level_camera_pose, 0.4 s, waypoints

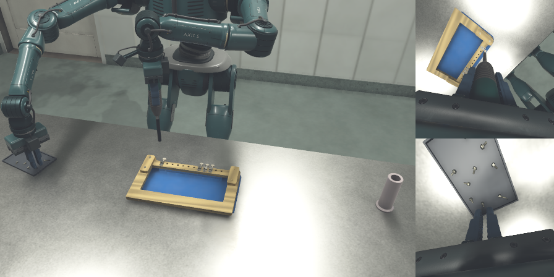R -542 801 928, 0 100 0, 68 0 73, 9. L -150 572 945, 1 100 0, -19 0 98, 36. Base. Camera 832, 0 61 80, 100 0 0
R364700482500600500568500573009 L462643486501600500481500598036 B500500500

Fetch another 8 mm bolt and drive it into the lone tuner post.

R365701482500600500568500573010 L462643486500600500481500598001
